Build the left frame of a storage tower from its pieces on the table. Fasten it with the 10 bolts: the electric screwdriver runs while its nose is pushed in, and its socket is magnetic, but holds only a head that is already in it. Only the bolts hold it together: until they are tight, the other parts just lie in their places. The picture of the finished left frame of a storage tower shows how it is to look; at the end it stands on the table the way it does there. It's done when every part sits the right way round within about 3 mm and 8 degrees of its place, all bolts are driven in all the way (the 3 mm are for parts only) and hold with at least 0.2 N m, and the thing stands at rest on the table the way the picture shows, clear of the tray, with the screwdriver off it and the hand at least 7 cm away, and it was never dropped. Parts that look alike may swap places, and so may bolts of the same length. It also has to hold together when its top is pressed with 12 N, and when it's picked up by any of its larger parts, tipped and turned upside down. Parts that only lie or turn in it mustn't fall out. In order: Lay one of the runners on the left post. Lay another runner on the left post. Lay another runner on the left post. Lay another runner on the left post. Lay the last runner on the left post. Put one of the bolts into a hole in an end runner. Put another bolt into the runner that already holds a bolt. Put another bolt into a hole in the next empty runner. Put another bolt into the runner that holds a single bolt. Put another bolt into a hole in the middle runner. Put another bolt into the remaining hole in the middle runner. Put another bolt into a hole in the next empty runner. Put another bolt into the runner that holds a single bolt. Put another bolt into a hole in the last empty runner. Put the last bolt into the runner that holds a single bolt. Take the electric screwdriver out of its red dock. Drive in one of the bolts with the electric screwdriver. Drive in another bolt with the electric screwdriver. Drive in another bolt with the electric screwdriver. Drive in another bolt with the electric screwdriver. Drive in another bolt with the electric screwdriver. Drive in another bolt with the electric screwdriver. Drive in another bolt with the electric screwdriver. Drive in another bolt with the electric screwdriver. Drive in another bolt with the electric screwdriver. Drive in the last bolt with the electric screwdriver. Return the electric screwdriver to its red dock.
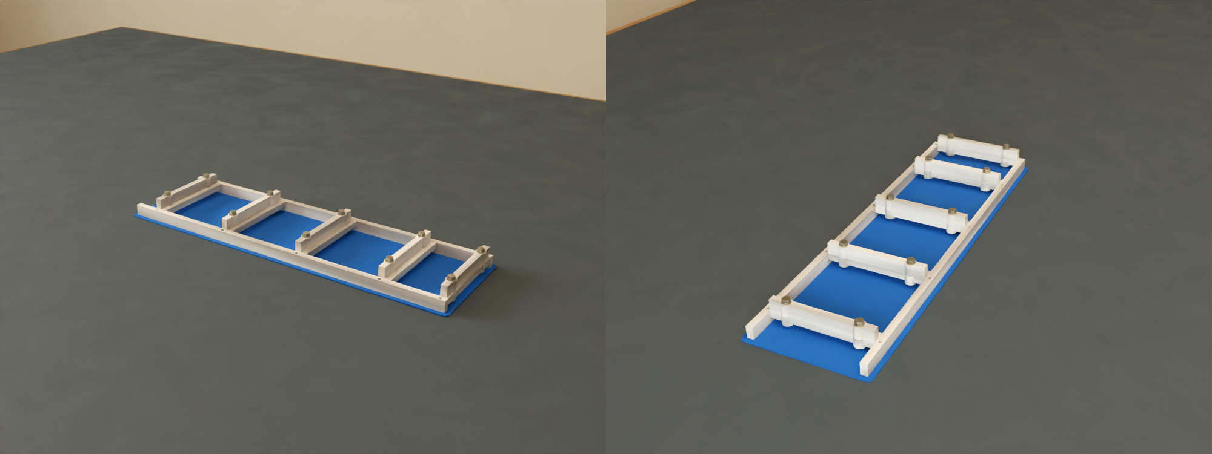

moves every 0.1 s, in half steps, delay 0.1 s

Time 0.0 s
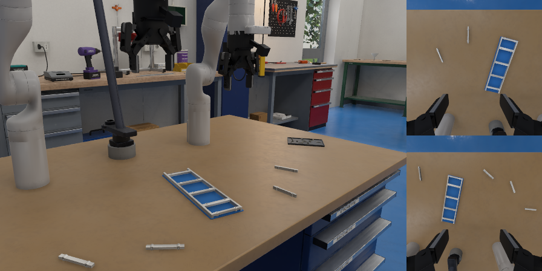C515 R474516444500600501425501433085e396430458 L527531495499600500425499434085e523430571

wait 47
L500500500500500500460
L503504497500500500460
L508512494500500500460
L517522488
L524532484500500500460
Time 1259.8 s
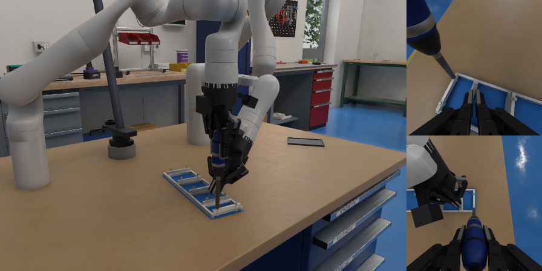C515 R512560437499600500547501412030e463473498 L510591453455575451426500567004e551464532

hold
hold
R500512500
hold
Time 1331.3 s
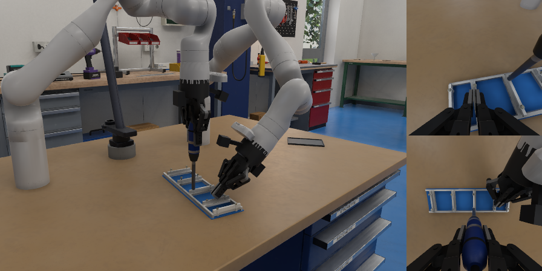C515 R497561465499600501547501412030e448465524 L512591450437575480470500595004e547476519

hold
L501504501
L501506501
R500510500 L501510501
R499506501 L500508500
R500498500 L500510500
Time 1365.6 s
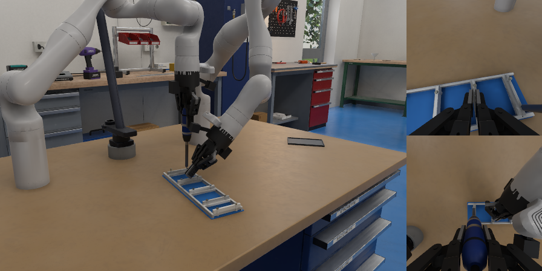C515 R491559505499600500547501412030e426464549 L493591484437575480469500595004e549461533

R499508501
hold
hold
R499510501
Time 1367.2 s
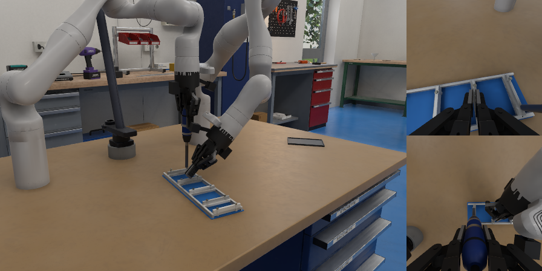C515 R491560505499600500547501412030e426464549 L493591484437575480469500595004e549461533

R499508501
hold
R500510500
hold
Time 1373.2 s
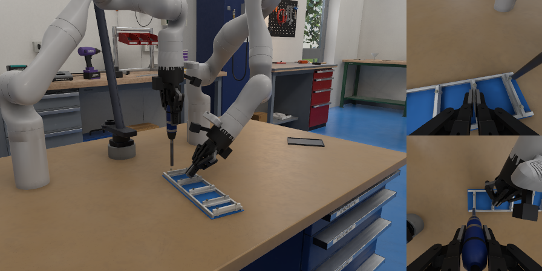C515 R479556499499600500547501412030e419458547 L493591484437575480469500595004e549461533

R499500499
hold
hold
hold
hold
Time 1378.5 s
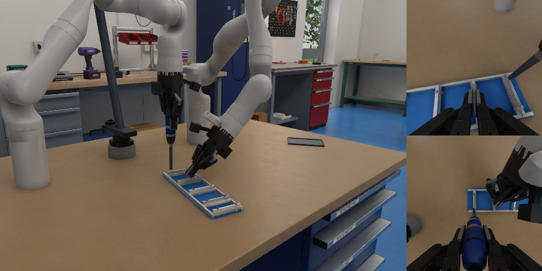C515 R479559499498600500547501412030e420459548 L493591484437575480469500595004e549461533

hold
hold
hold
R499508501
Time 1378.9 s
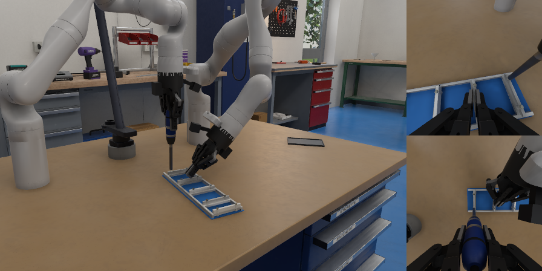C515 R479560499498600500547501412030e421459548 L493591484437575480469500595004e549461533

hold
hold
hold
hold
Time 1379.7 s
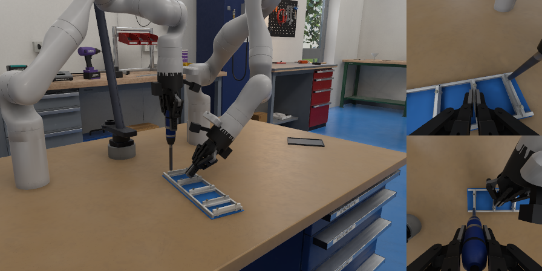C515 R479560499499600500547501412030e420459548 L493591484437575480469500595004e549461533

R500508500
hold
R500510500
hold
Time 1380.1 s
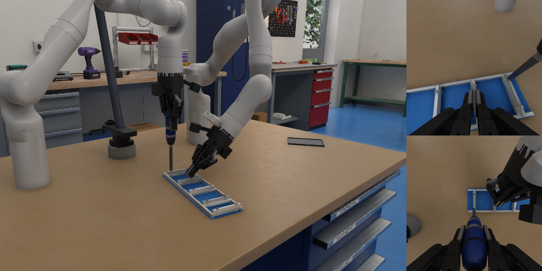C515 R479560499499600500547501412030e420459548 L493591484437575480469500595004e549461533

hold
hold
R500508500
hold
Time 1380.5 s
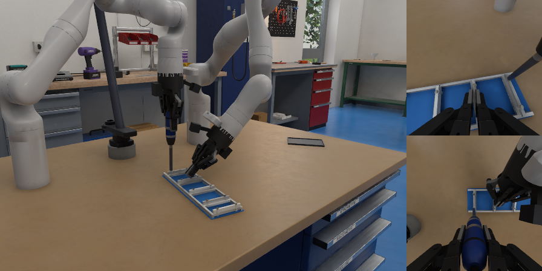C515 R479560499499600500547501412030e421459548 L493591484437575480469500595004e549461533

hold
R500508500
R499508499
R499510499
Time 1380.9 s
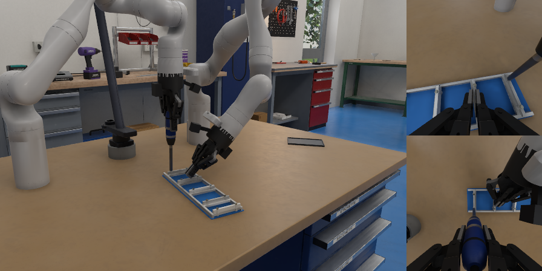C515 R479560499499600500547501412030e421459548 L493591484437575480469500595004e549461533

hold
hold
hold
hold
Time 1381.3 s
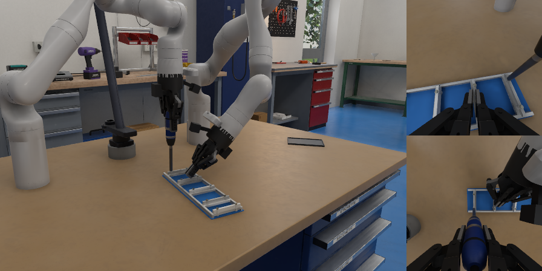C515 R479561499499600500547501412030e421459548 L493591484437575480469500595004e549461533

hold
R500508500
hold
R500510500
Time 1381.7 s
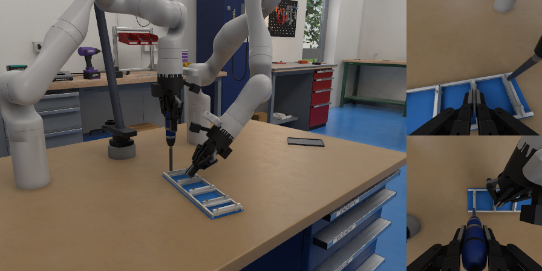C515 R479561499499600500547501412030e421459548 L493591484437575480469500595004e549461533

hold
hold
hold
R499510499
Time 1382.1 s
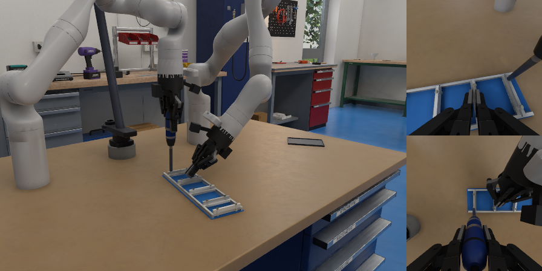C515 R479561499499600500547501412030e421460548 L493591484437575480469500595004e549461533

hold
hold
R500510500
hold
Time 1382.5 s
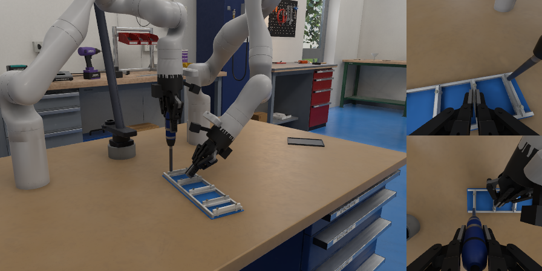C515 R479561499499600500547501412030e421459548 L493591484437575480469500595004e549461533

hold
hold
hold
hold
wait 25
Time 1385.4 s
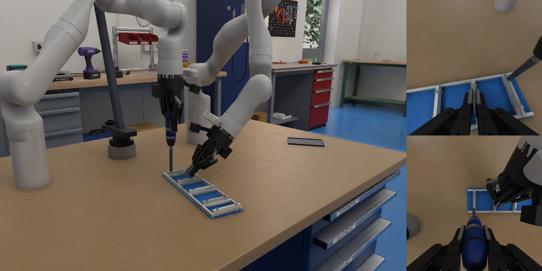C515 R479561499499600500547501412030e421460548 L493591484437575480469500595004e549461533

hold
hold
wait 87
L500504497
L500508497
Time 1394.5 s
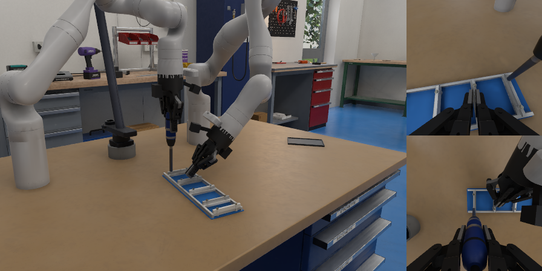C515 R479561499499600500547501412030e421460548 L493591484437575480469500595004e549461533

L500512500
R497504500 L500510500
R497496500
R497488500
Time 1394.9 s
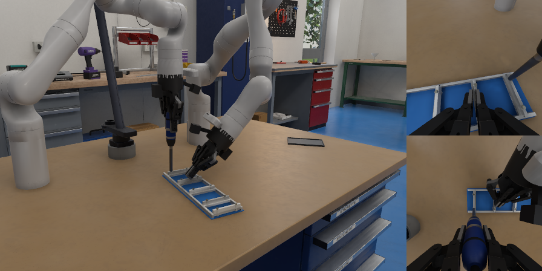C515 R479561499499600500547501412030e421459548 L493592484437575480469500595004e549462533

R496482499
R489472498 L501504501
R479468494 L504496504
R474472492 L513486507
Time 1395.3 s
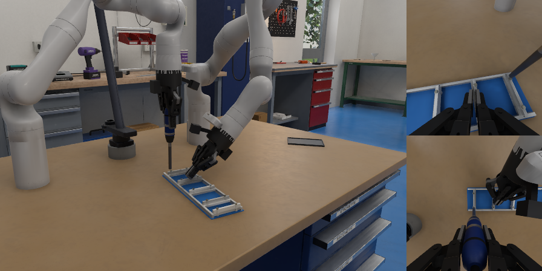C515 R478557499499600500547501412030e418457547 L493592484437575480469500595004e549462533

R476478491 L523472508
R483486495 L526470508
L523476508
L517486505
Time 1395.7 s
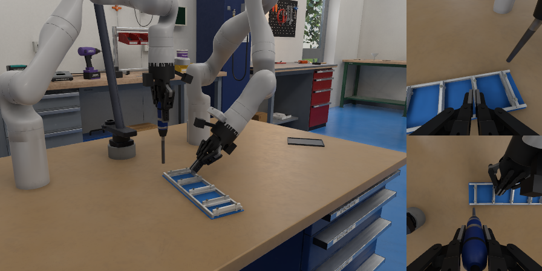C515 R473553497499600500547500412030e413453546 L497587485437575480469500595004e548457537

hold
L500500500500502500500
R500498500
hold
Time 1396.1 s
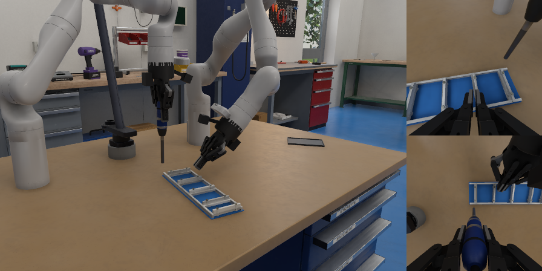C515 R473553497499600500547501412030e413454546 L500586486437575480469500595004e548456538

hold
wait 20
R500496500 L501498501
R500488497 L504492501
R498480493 L510486504
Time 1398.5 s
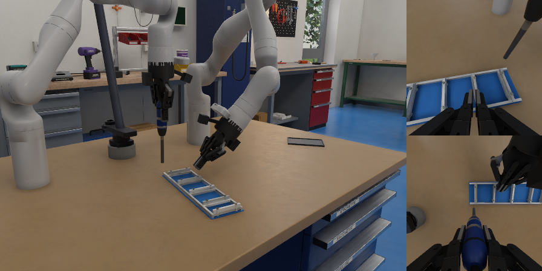C515 R473552497499600500547501412030e413453546 L499585486437575480470500595004e548456538

R494472483 L517480514500502494500
R488466472 L526476525500506486500
R482458458 L534472537499510480500
R474456446e493474469 L540470548499512475500
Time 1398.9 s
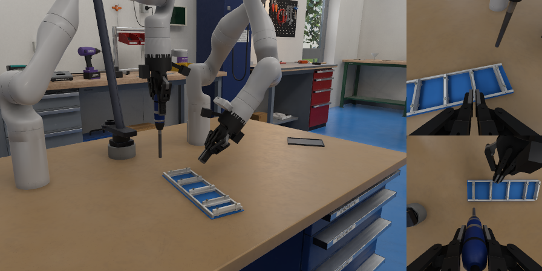C515 R471546493499600500547500412030e411450543 L504581490441579481473502596004e545451542

R467454433 L544472564499516466500
R462454423 L546474574500522459500
R461456413 L548482583504526455500
R461458411 L548486586507526452500
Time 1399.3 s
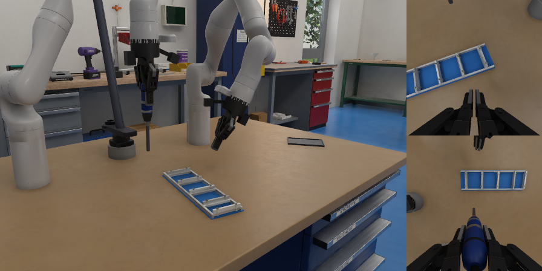C515 R464536478499600500547501412030e409444535 L514575504461591487487508599004e531439554

R460458408 L545490581509526456500
R458458408 L540490571510524460500
R453458409 L534492557509520467500
R446462414 L528492543506516473500
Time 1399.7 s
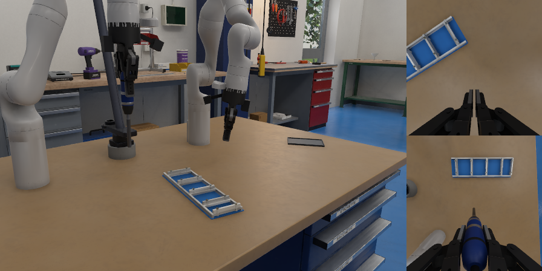C515 R454528458499600500547501412030e407437522 L523573520488599496507504600004e515431564

R438468420 L521492530507512481500
R433474426 L513494521505508486500
R429478430 L507498510
R426482433 L502500504
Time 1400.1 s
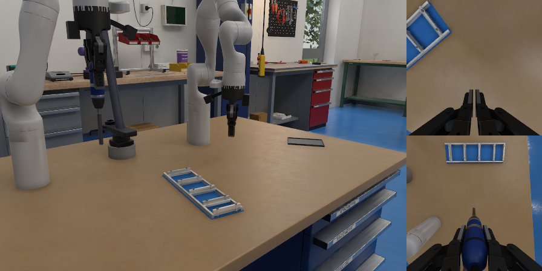C515 R441521441499600500547501412030e402431510 L527571526500600500514500599004e509428569

R419488437e469484460
R412492439 L500500500
R410496440
R413496440e469488460
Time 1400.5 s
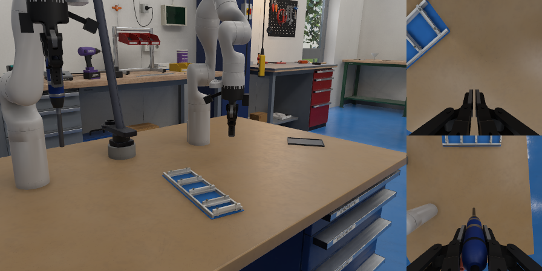C515 R423519428500600500547501412030e396428501 L527571526501600500515500599004e509428569

R412496442
R411494443
R411496449
R408500455
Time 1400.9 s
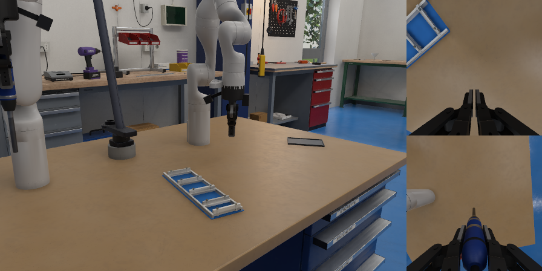C515 R404518416499600500547501412030e389426492 L527571526501600500515500599004e509428569

R404504462
R400504469
R398508480
R396512488
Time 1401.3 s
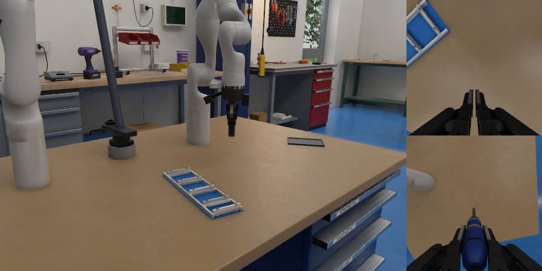C515 R383519408499600500547501412030e383425485 L527571526501600500514500599004e509428569

R394514493
R394514496
R397514496
R399516493
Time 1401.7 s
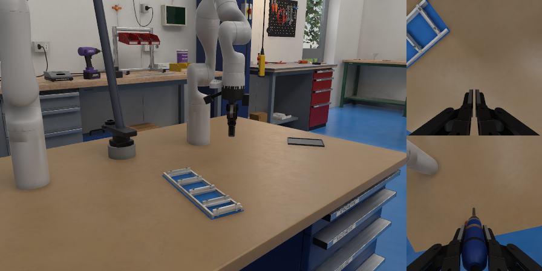C515 R360523407500600500547500412030e378425481 L527571526501600500514500599004e509428569

R402516490e455502472
R408518487
R420518483
R429518480500500503500
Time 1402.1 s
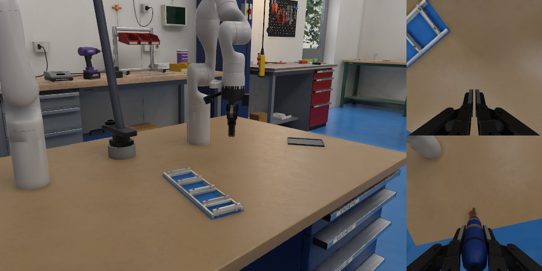C515 R340527405500600500547501412030e368425475 L527571526501600500514500599004e509428569

R438518478
R448516476
R463516478
R471516481e475508480
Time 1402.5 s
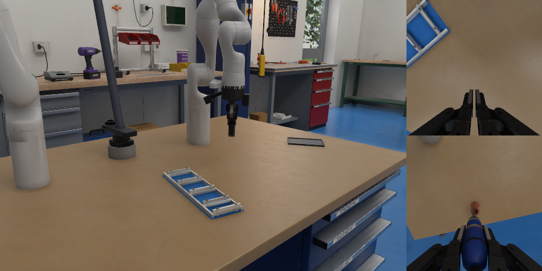C515 R327531400499600500547501412030e356428470 L527571526501600500515500599004e509428569

R480520486
R486524489
R493534493
R497540497
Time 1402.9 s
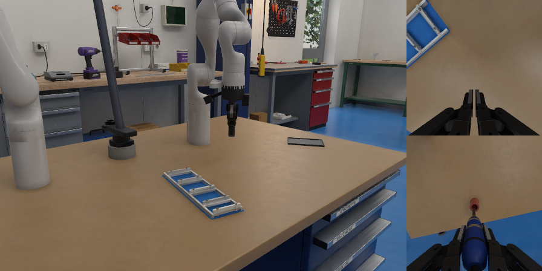C515 R323536397499600501547501412030e350429466 L527571526501600500515500599004e509428569

R499548499
R500552500
R501556501e485508483
R501556501
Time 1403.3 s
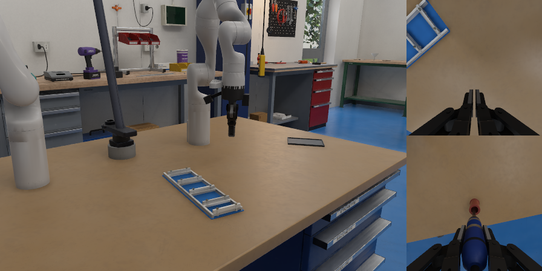C515 R323547397499600501547501412030e346431463 L527571526501600500514500599004e509428569

R500554500
R500548500
R501538499
R500530500
